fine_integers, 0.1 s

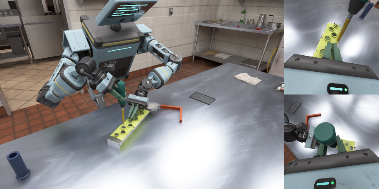R 545 -210 200, 46 54 -70, 77 -64 0, 29. L 542 -167 65, 44 -77 -45, -87 -50 0, 7. Base. Camera 1145 -542 601, -70 52 -49, 60 80 0
54474,-21017,20009,-23851,-11151,-9941,2899,54193,-16666,6481,19968,-11548,12253,708,0,0,0

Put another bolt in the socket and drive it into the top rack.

54474,-21018,19908,-23840,-11148,-9949,0,54229,-16570,6000,20082,-11589,12177,854,4,3,0
